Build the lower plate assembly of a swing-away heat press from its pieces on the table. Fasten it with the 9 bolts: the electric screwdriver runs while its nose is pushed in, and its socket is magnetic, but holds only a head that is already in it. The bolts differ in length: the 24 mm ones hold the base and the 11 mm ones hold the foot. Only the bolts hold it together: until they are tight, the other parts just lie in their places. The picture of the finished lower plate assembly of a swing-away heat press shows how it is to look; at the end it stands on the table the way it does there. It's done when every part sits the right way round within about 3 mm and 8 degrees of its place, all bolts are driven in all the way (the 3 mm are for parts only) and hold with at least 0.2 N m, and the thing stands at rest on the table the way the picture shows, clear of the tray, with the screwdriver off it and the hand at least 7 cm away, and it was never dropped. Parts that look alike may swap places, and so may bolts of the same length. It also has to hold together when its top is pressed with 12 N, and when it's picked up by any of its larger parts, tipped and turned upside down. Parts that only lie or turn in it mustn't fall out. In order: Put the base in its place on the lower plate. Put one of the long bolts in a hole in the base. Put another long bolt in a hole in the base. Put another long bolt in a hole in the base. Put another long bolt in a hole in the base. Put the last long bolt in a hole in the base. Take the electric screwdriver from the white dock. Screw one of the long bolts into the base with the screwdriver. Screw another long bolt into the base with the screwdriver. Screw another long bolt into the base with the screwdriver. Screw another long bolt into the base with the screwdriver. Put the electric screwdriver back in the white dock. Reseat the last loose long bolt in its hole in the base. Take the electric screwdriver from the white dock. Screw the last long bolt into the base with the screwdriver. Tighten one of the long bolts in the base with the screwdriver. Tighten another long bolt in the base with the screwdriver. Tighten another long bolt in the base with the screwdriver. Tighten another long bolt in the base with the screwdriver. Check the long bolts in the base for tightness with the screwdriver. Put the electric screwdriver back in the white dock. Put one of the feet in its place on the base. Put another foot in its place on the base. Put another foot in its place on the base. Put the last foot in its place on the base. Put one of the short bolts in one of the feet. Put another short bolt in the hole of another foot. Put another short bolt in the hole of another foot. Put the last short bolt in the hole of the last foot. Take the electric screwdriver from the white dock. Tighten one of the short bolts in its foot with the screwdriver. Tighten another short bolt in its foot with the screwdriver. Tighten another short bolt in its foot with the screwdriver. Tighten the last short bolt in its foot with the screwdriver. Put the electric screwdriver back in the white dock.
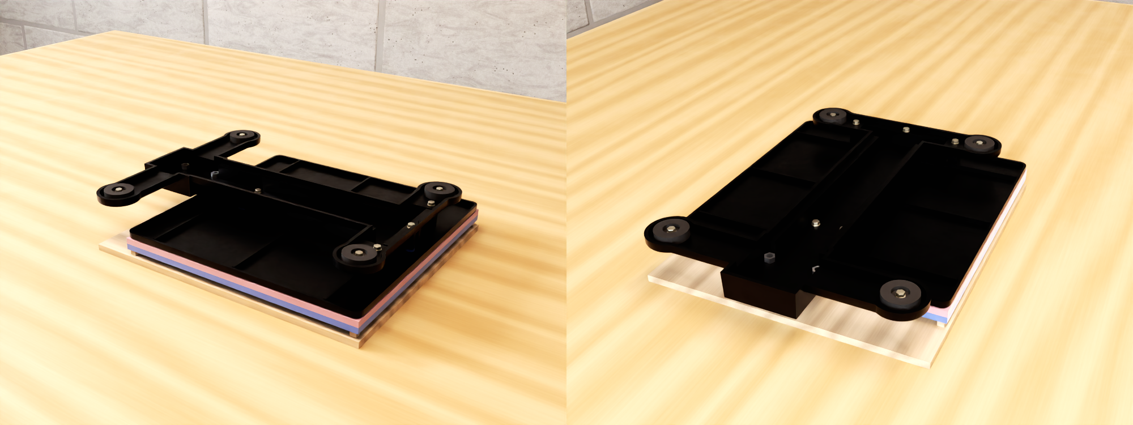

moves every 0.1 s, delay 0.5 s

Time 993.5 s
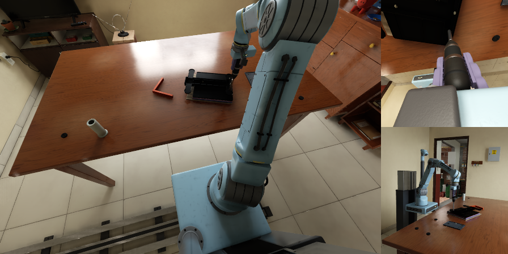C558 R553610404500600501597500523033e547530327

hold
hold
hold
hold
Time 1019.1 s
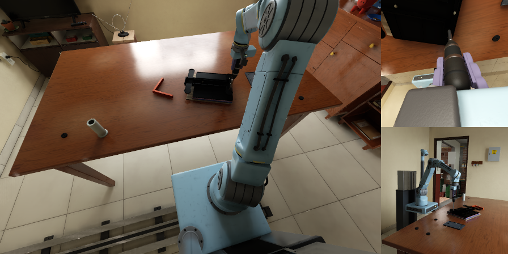C558 R553610404500600501597500523033e547530327

hold
hold
hold
hold
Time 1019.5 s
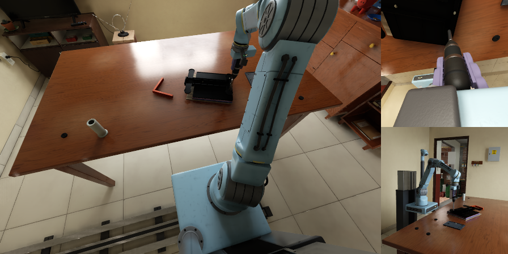C558 R553610404500600501597500523033e547530327

hold
hold
R501503500
R501504500
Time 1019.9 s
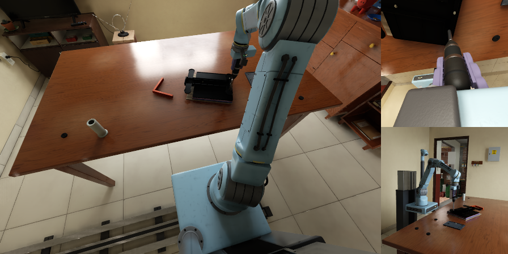C558 R553610404500600501597500523033e547530327

R500505500
hold
R500502500
R501499500
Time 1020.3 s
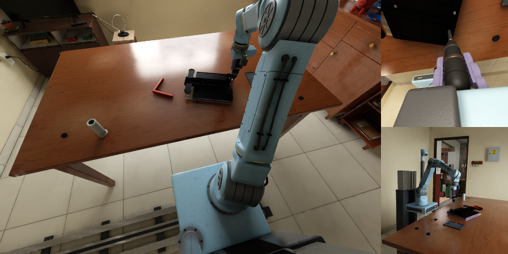C558 R553610404500600501597500523033e547530327

hold
R501500500
hold
hold
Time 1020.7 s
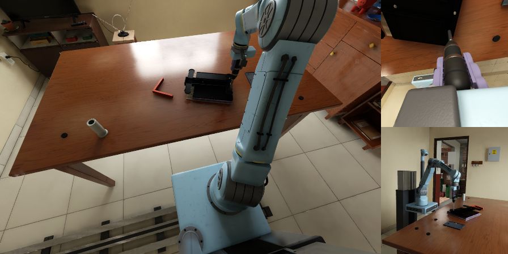C557 R553610404500600501597500523033e547530327

hold
R500501500
hold
hold
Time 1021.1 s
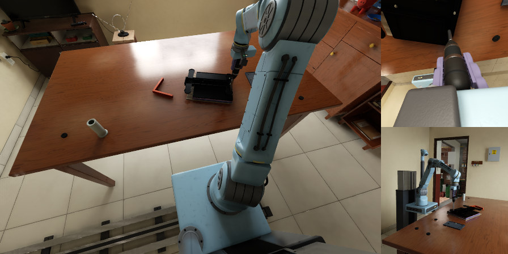C558 R553610404500600501597500523033e547530327

hold
hold
hold
hold
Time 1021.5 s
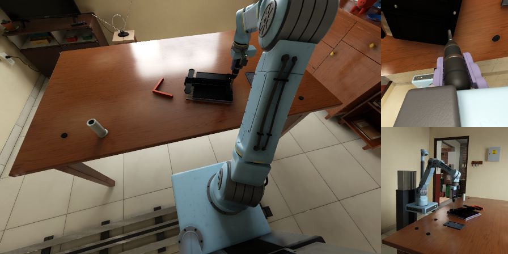C558 R553610404500600501597500523033e547530327

hold
hold
hold
hold
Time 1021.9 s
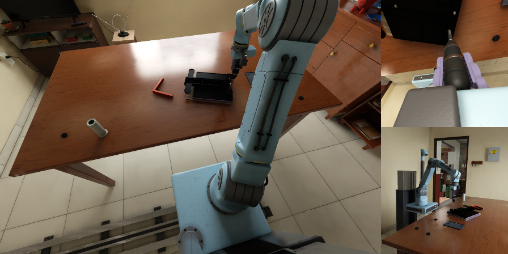C558 R553610404500600501597500523033e547530327

hold
hold
hold
hold
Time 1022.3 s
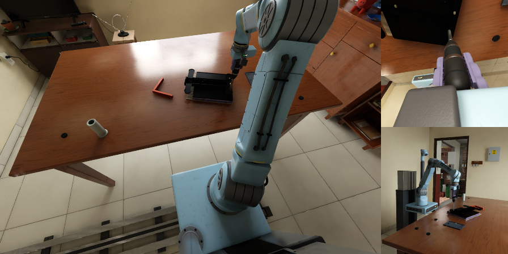C558 R553610404500600501597500523033e547530327

hold
hold
hold
hold
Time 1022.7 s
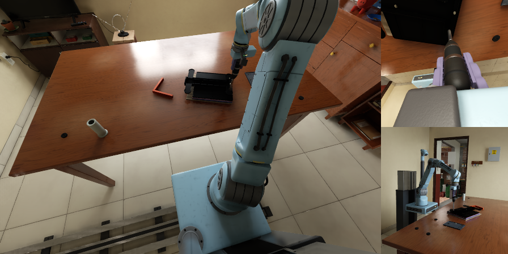C558 R553610404500600501597500523033e547530327

hold
hold
hold
hold
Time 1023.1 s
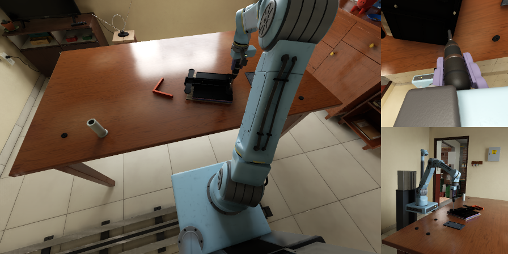C558 R553610404500600501597500523033e547530327

hold
hold
hold
hold
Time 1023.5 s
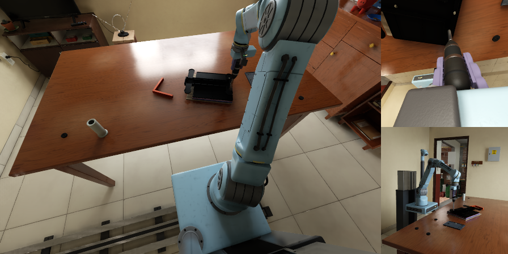C558 R553610404500600501597500523033e547530327

hold
hold
hold
hold
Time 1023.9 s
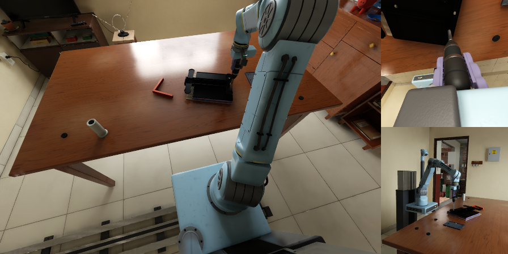C558 R553610404500600501597500523033e547530327

hold
hold
hold
hold
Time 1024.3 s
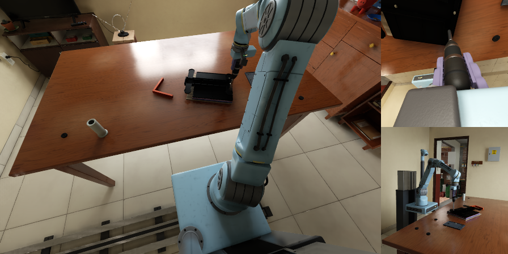C558 R553610404500600501597500523033e547530327

hold
hold
hold
hold
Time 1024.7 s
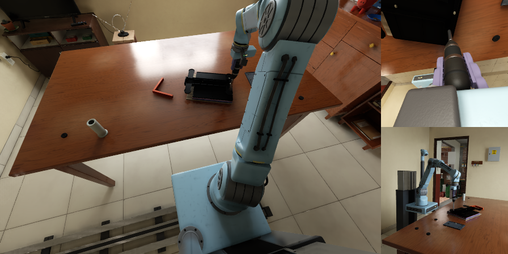C558 R553610404500600501597500523033e547530327

hold
hold
hold
hold
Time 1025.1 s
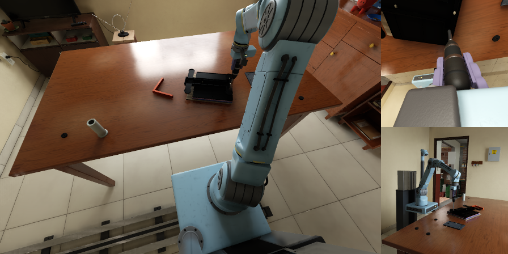C558 R553610404500600501597500523033e547530327

hold
hold
hold
hold
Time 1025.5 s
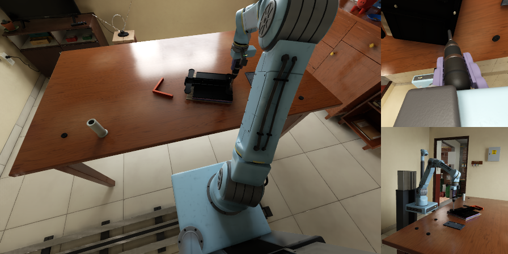C558 R553610404500600501597500523033e547530327

hold
hold
hold
hold
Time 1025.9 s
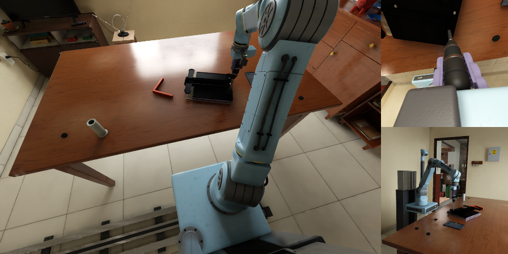C558 R553610404500600501597500523033e547530327

hold
hold
hold
R501502500
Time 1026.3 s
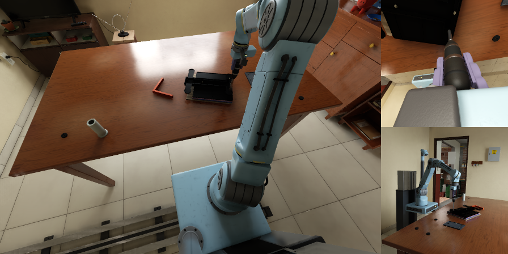C558 R553610404500600501597500523033e547530327

R500504500
R500505500
R500505500
hold
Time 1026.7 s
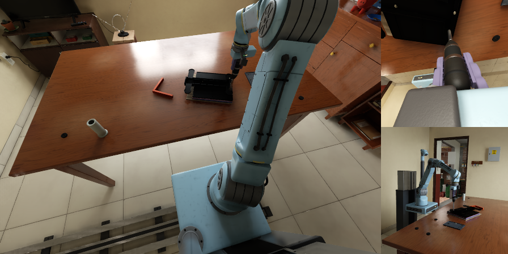C558 R553610404500600501597500523033e547530327

hold
R501501500
R501499500
R500499500
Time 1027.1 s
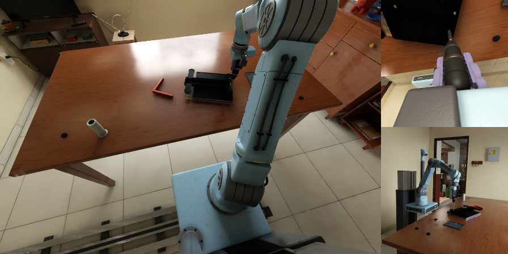C557 R553610404500600501597500523033e547530327

hold
hold
hold
hold
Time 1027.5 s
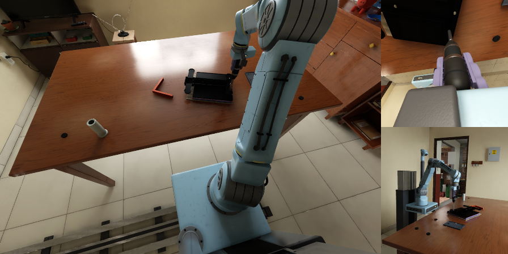C558 R553610404500600501597500523033e547530327

hold
hold
hold
hold
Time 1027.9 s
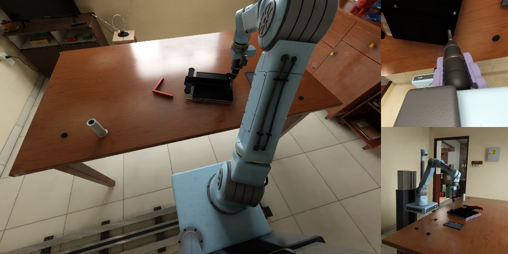C558 R553610404500600501597500523033e547530327

hold
hold
hold
hold
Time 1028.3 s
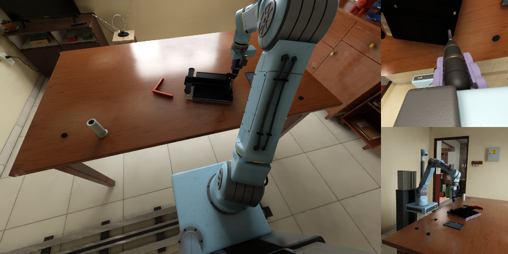C558 R553610404500600501597500523033e547530327

hold
hold
hold
hold
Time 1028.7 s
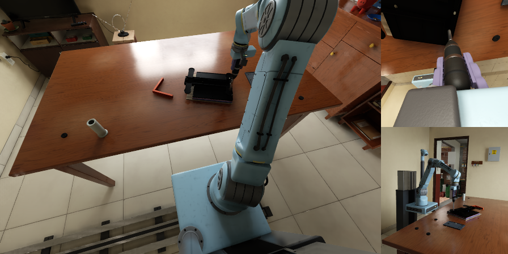C558 R553610404500600501597500523033e547530327

hold
hold
hold
hold
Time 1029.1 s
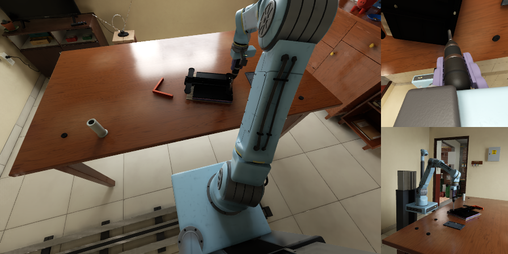C558 R553610404500600501597500523033e547530327

hold
hold
hold
hold
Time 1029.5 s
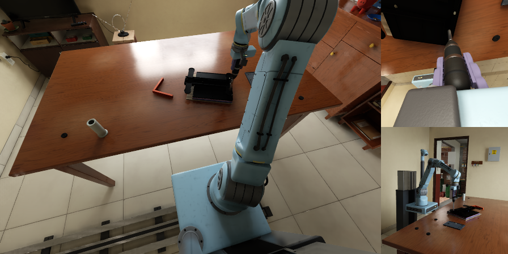C558 R553610404500600501597500523033e547530327

hold
hold
hold
hold
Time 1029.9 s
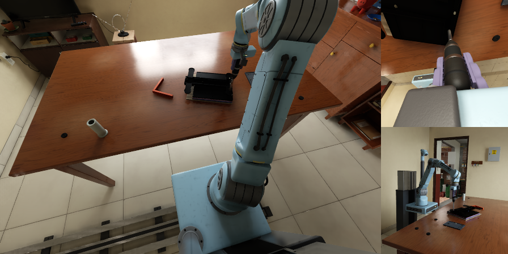C558 R553610404500600501597500523033e547530327

hold
hold
hold
hold
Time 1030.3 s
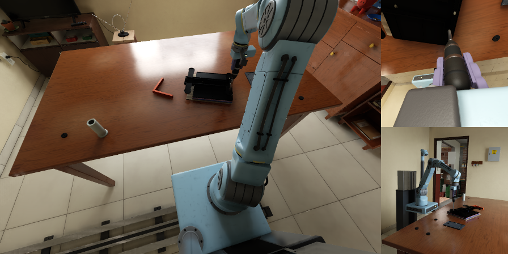C558 R553610404500600501597500523033e547530327

hold
hold
hold
hold
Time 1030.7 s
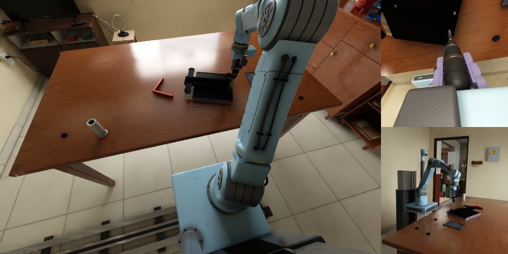C558 R553610404500600501597500523033e547530327

hold
hold
hold
hold
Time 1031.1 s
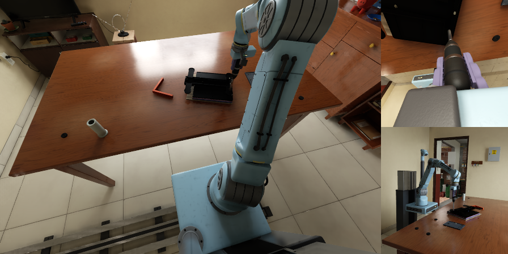C558 R553610404500600501597500523033e547530327

hold
hold
hold
hold
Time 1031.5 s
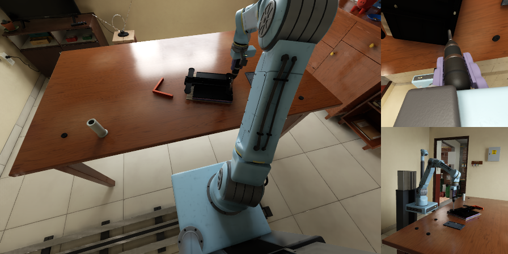C558 R553610404500600501597500523033e547530327

hold
hold
hold
hold
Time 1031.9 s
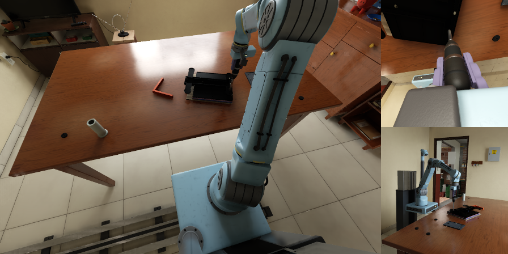C558 R553610404500600501597500523033e547530327

hold
hold
hold
hold
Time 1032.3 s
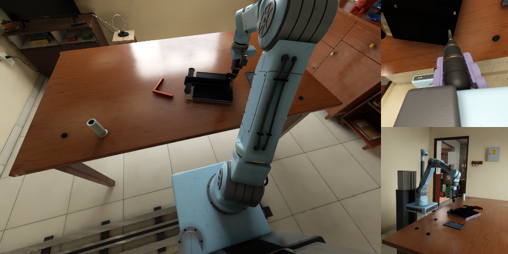C558 R553610404500600501597500523033e547530327

hold
hold
hold
hold
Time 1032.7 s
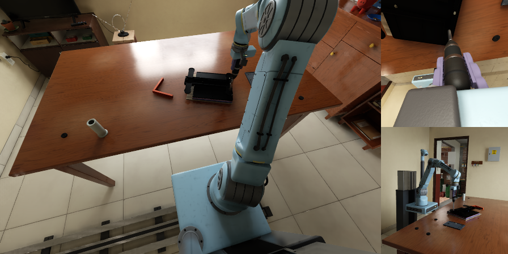C558 R553610404500600501597500523033e547530327

hold
hold
hold
hold
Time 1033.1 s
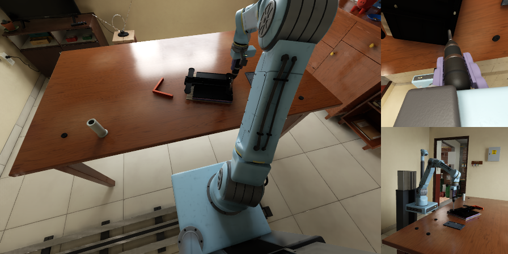C558 R553610404500600501597500523033e547530327

hold
hold
hold
hold
